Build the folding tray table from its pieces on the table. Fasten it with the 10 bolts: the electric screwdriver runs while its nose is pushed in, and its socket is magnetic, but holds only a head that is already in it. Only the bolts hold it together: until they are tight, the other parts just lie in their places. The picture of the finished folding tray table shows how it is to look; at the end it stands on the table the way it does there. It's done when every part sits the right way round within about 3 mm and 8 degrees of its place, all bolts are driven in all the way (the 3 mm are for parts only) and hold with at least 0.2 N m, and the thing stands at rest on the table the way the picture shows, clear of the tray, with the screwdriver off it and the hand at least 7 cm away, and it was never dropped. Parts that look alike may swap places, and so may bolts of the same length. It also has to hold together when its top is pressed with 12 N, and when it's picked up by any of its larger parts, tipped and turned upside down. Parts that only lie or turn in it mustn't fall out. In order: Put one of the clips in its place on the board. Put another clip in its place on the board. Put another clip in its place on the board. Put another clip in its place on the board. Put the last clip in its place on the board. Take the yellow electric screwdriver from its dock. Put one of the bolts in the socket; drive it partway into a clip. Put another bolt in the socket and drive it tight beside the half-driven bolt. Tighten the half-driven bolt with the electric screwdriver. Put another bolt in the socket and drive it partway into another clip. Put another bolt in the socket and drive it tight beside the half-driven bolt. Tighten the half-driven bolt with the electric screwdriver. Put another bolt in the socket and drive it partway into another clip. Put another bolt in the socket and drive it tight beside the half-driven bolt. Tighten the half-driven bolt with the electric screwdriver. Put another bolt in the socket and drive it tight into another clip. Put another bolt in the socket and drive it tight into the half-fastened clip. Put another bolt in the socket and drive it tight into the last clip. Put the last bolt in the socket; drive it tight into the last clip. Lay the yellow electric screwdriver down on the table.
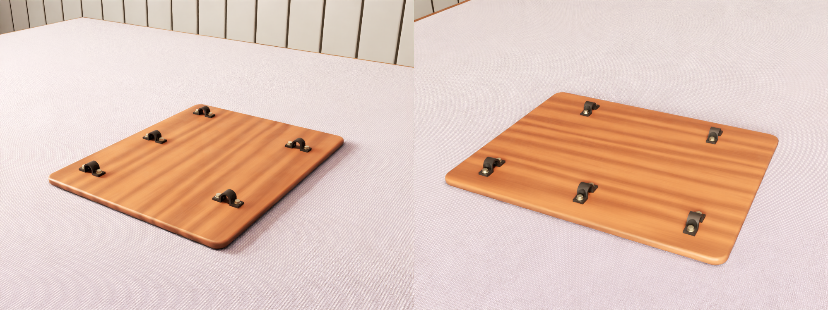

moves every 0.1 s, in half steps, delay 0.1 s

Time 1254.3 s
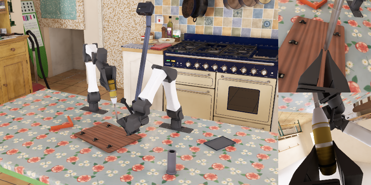C518 R465632685544526414590490543036 L467682680436552556567503574010

hold
hold
hold
hold
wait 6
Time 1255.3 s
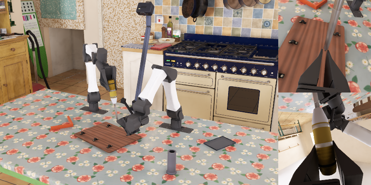C518 R465632685544526414590490543036 L467682680436552556567503574010

hold
hold
hold
hold
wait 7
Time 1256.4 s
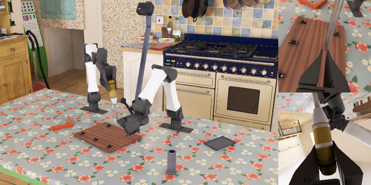C518 R465632685544526414590490543036 L467682680436552556567503574010

hold
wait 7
R503434494479500491500 L499498494
R504422491476500490500 L507508487501500502500
R498414492 L513516483498502501500
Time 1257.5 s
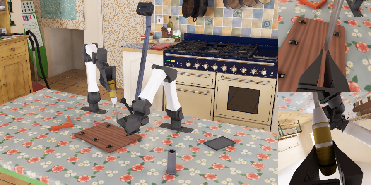C518 R465632685544526414590490543036 L467683680436552556567503574010

R488404495474504490500 L517520477492508502504
R468416493474510491500 L512518484478520510500
R442440491477516497500 L499512498465534520504
R421454494478522498500 L491510508459544525500
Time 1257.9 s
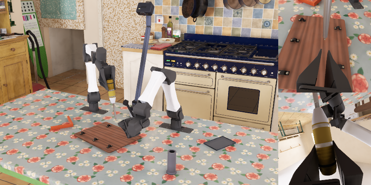C518 R461632684540528413591490539036 L469686677438554557573515566018

R411464497479526500500 L487512510454550528504
R408466499479528500500 L486516512452552529500
R406468500482528501500 L486518512453552531504
R404472506480528502500 L486520508455554530500
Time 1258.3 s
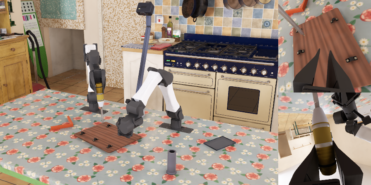C518 R444638685524532408597493523036 L467687679444560558583548530026

R406472509481528504500 L486522503455556530504
R411472509480528505500 L484522500456556532500
R420464504475526505500 L481520499458556531503
R438466500474520503500 L480516497458558531500
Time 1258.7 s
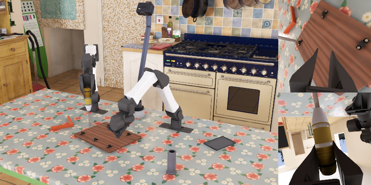C518 R425647689504537407600497503036 L463690679452566558568570477033

R460466495473512501500 L479510496458558531504
R480462488 L480506493460558532500
R488452484 L476506490462560531504
R495440482 L472508491461560529500
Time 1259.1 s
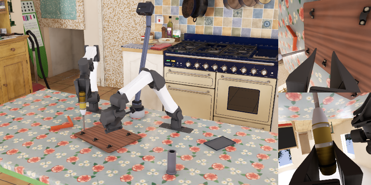C518 R420653690500539408600497498036 L459690678457571556538571440041

L470508492461560529504
L468510493462562531500
L465512490464562530503
L463516491466562529500
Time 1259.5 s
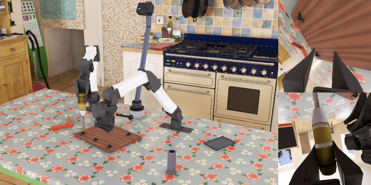C518 R420653690499538408600497498036 L453691676462576553493554416048

L463518491466564529504
L460522495466566529500
L455526498466566529503
L451528498466562529500
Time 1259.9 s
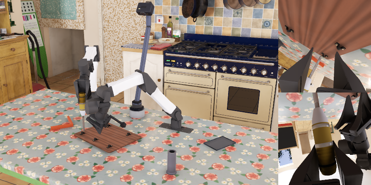C518 R420653690499538408600497498036 L444693674467580549447527420055

L446530498467558528500
L455538498475546521500
L472550500485532513500
L488550500491518505500
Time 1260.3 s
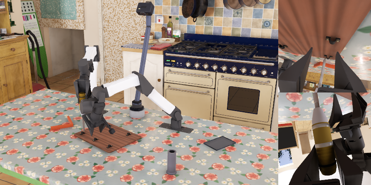C518 R420653690499538408600497498036 L436698674469584545420503441055

L497544502496508500504
L499534503
hold
L501522502498502497497
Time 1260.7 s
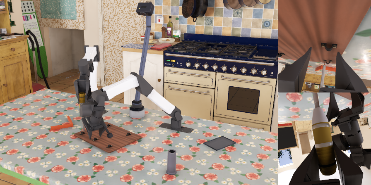C518 R420653690499538408600497498036 L435703674469584545417500444059

R497430483
hold
hold
hold
hold
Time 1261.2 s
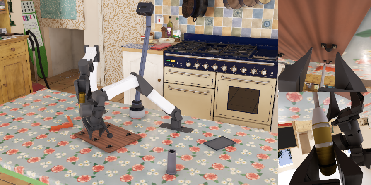C518 R420653690499538408600497498036 L435703674469584545417500444056

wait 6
L501518502501500497500
hold
L502520503503500496500
L502524503
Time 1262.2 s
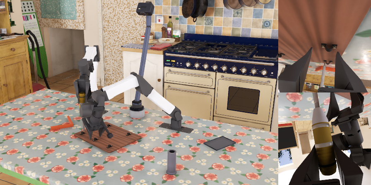C518 R420653690499538408600497498036 L435703673469584545417500444056

L503524505502502495500
L505526502502500495500
L511534499501500490500
L515544503502500487500
L520554503502500483500
L524558505
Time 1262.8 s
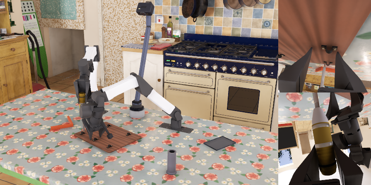C518 R420653690499538408600497498036 L436704673470584545417501444056

L523560501
L524560505504500482500
hold
hold
L524560502502500483500
hold
hold
hold
L524560502
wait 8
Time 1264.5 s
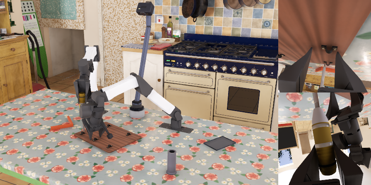C518 R420653690499538408600497498036 L436704673471584545417501444056

hold
hold
hold
hold
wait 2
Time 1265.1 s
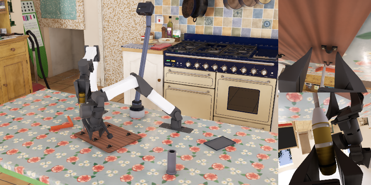C518 R420653690499538408600497498036 L436704673471584545417501444056

hold
hold
hold
hold
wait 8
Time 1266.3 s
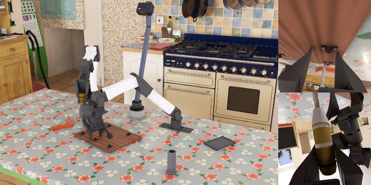C518 R420653690499538408600497498036 L436704673471584545417501444056

R499426482470500501500
R501422481469500499500
R500420479
R500422479471502498500
R499432478474502499500
R497440479475500500500
R498442476477500499500
R500446475
R499448473479500500500
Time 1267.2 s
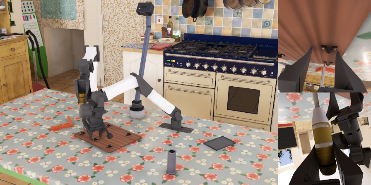C518 R420654690499539408600497498036 L436704673471584545417501444056

R499448473
R500446472
R499446473479500500500
R499448473
